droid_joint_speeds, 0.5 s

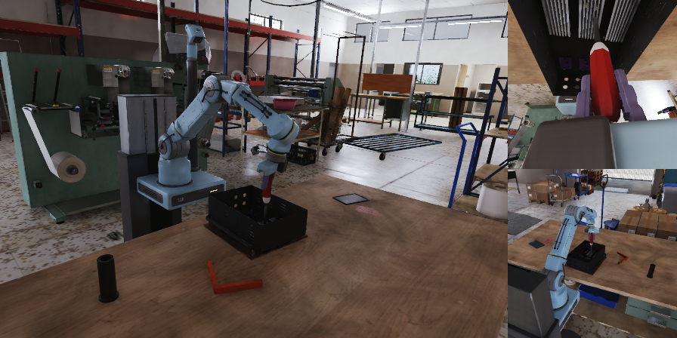R joints -2 44 0 72 -29 90 -38, 637 13 206, -20 -6 -98, 25 -97 0, 27. Torso joints 482. Base. Camera 1338 -778 559, -67 69 -28, 70 71 4

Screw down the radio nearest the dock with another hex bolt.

[0.00, 0.00, 0.00, 0.00, 0.00, 0.00, 0.00, 1.00, 0.000, 0.000, 0.000, 0.000]
